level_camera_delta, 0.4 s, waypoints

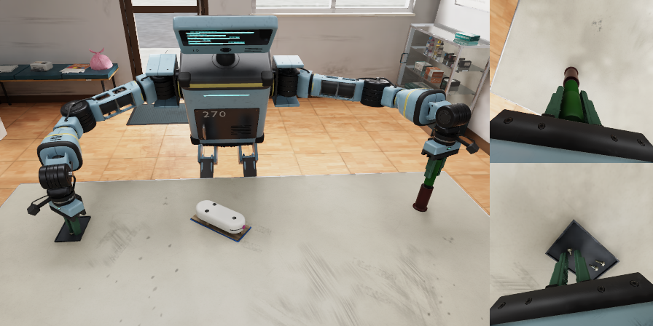R -543 770 812, 0 100 0, -85 0 52, 14. L 630 635 945, 0 100 -1, -92 0 -39, 30. Camera 785, 0 54 84, 100 0 0

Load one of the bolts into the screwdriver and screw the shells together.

R500500500500500500486 L500500500500500500471
